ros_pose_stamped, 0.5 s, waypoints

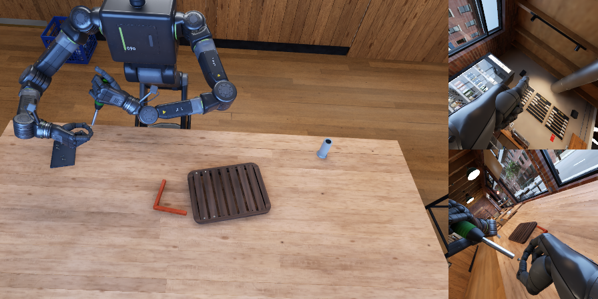R 450 -134 972, -62 74 -27, 78 62 -8, 0, tips 19 41 106, 19 54 107, 6 45 63, -10 43 56, -22 41 51. L 365 -89 1171, -71 -66 26, -67 50 -56, 0, tips 65 -95 79, 22 -37 72, 5 -34 69, -11 -28 63, -28 -40 73. Base. Camera 1212 330 1881, -61 3 -79, -2 100 6
right_pose: {position: {x: 0.4497, y: -0.1342, z: 0.9720}, orientation: {x: -0.365, y: -0.707, z: -0.234, w: 0.559}}
right_gripper: {position: 0.0000}
right_thumb: {thumb_x: 0.0189, thumb_y: 0.0412, thumb_z: 0.1055}
right_index: {index_x: 0.0193, index_y: 0.0541, index_z: 0.1072}
right_middle: {middle_x: 0.0063, middle_y: 0.0451, middle_z: 0.0626}
right_ring: {ring_x: -0.0097, ring_y: 0.0429, ring_z: 0.0558}
right_little: {little_x: -0.0217, little_y: 0.0414, little_z: 0.0512}
left_pose: {position: {x: 0.3647, y: -0.0886, z: 1.1712}, orientation: {x: 0.042, y: -0.608, z: 0.501, w: 0.614}}
left_gripper: {position: 0.0000}
left_thumb: {thumb_x: 0.0653, thumb_y: -0.0945, thumb_z: 0.0793}
left_index: {index_x: 0.0216, index_y: -0.0371, index_z: 0.0720}
left_middle: {middle_x: 0.0051, middle_y: -0.0335, middle_z: 0.0688}
left_ring: {ring_x: -0.0109, ring_y: -0.0280, ring_z: 0.0629}
left_little: {little_x: -0.0276, little_y: -0.0397, little_z: 0.0728}
base: {forward: 0.0000, left: 0.0000, turn_left: 0.000}

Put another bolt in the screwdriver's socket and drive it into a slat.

right_pose: {position: {x: 0.4499, y: -0.1305, z: 0.9712}, orientation: {x: -0.392, y: -0.697, z: -0.289, w: 0.527}}
right_thumb: {thumb_x: 0.0193, thumb_y: 0.0452, thumb_z: 0.1024}
right_index: {index_x: 0.0201, index_y: 0.0504, index_z: 0.1047}
right_middle: {middle_x: 0.0063, middle_y: 0.0448, middle_z: 0.0632}
right_ring: {ring_x: -0.0098, ring_y: 0.0432, ring_z: 0.0556}
right_little: {little_x: -0.0213, little_y: 0.0414, little_z: 0.0512}
left_pose: {position: {x: 0.3675, y: -0.0915, z: 1.1735}, orientation: {x: 0.057, y: -0.599, z: 0.518, w: 0.608}}
left_thumb: {thumb_x: 0.0640, thumb_y: -0.0952, thumb_z: 0.0793}
left_index: {index_x: 0.0224, index_y: -0.0396, index_z: 0.0667}
left_middle: {middle_x: 0.0050, middle_y: -0.0371, middle_z: 0.0628}
left_ring: {ring_x: -0.0111, ring_y: -0.0312, ring_z: 0.0576}
left_little: {little_x: -0.0280, little_y: -0.0401, little_z: 0.0714}
base: {forward: 0.0001, left: 0.0000, turn_left: 0.000}
